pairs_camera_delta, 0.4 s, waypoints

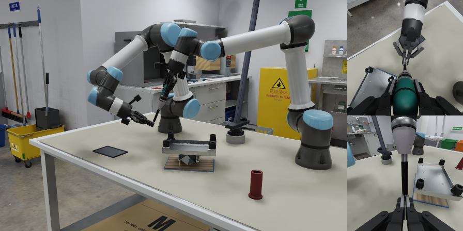R -115 34 1430, 88 44 17, 8 22 -97, 1. L -37 -108 1407, -37 91 17, -24 -27 93, 35. Camera 503, 0 -98 -22

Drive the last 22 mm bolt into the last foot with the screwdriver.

R: position x=+0 y=-1 z=+0 rotation rx=+0.0 ry=+0.0 rz=-0.3 grip=-1 | L: position x=+0 y=+2 z=-1 rotation rx=+8.8 ry=-21.4 rz=-4.2 grip=-10
